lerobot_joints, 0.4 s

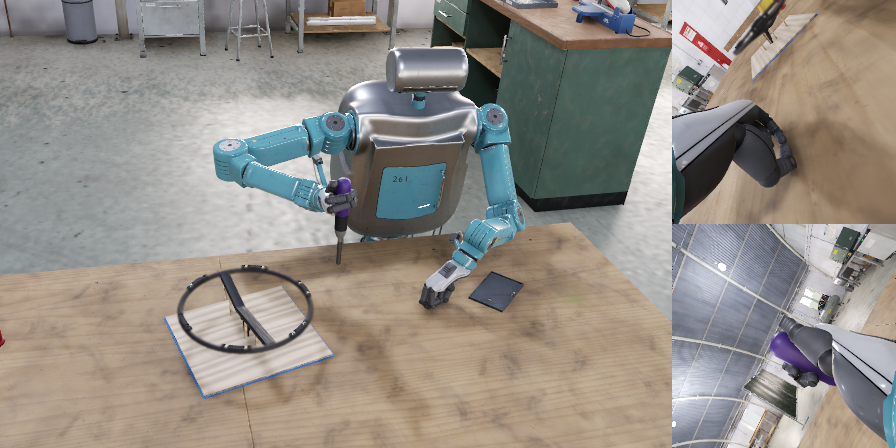R joints 75 81 -61 123 137 32 46, 601 -296 367, 54 74 40, 80 -60 4, 0, tips 67 95 78, 21 30 76, 5 28 63. L joints 63 -1 -43 78 47 -77 -23, 569 -72 -6, 1 -2 -100, -33 94 -2, 0, tips 18 -38 105, 19 -56 106, 7 -44 66. Torso joints 159. Base. Camera 1848 -733 1093, -82 24 -52, 26 97 5
{"right_j1.pos": 75.0, "right_j2.pos": 80.7, "right_j3.pos": -61.2, "right_j4.pos": 122.8, "right_j5.pos": 137.1, "right_j6.pos": 32.1, "right_j7.pos": 45.8, "right_grip.pos": 0, "right_thumb_x.pos": 66.8, "right_thumb_y.pos": 95.1, "right_thumb_z.pos": 78.2, "right_index_x.pos": 21.1, "right_index_y.pos": 30.4, "right_index_z.pos": 75.9, "right_middle_x.pos": 5.0, "right_middle_y.pos": 27.6, "right_middle_z.pos": 62.9, "left_j1.pos": 62.7, "left_j2.pos": -0.5, "left_j3.pos": -43.2, "left_j4.pos": 78.0, "left_j5.pos": 47.1, "left_j6.pos": -77.2, "left_j7.pos": -22.7, "left_grip.pos": 0, "left_thumb_x.pos": 18.2, "left_thumb_y.pos": -38.5, "left_thumb_z.pos": 104.6, "left_index_x.pos": 18.9, "left_index_y.pos": -56.2, "left_index_z.pos": 105.7, "left_middle_x.pos": 6.5, "left_middle_y.pos": -43.8, "left_middle_z.pos": 66.3, "t1.pos": 158.5, "forward.pos": 0.0, "left.pos": 0.0, "turn_left.pos": 0.0}

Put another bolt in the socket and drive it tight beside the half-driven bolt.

{"right_j1.pos": 75.2, "right_j2.pos": 80.8, "right_j3.pos": -61.2, "right_j4.pos": 122.9, "right_j5.pos": 137.7, "right_j6.pos": 31.9, "right_j7.pos": 45.2, "right_grip.pos": 0, "right_thumb_x.pos": 64.2, "right_thumb_y.pos": 95.3, "right_thumb_z.pos": 80.1, "right_index_x.pos": 21.7, "right_index_y.pos": 30.8, "right_index_z.pos": 65.7, "right_middle_x.pos": 5.7, "right_middle_y.pos": 32.8, "right_middle_z.pos": 57.2, "left_j1.pos": 62.5, "left_j2.pos": -0.4, "left_j3.pos": -43.3, "left_j4.pos": 77.9, "left_j5.pos": 47.0, "left_j6.pos": -77.0, "left_j7.pos": -22.8, "left_grip.pos": 0, "left_thumb_x.pos": 18.1, "left_thumb_y.pos": -39.8, "left_thumb_z.pos": 104.5, "left_index_x.pos": 18.9, "left_index_y.pos": -54.2, "left_index_z.pos": 105.7, "left_middle_x.pos": 6.6, "left_middle_y.pos": -44.8, "left_middle_z.pos": 62.4, "t1.pos": 158.5, "forward.pos": 0.0, "left.pos": 0.0, "turn_left.pos": 0.0}
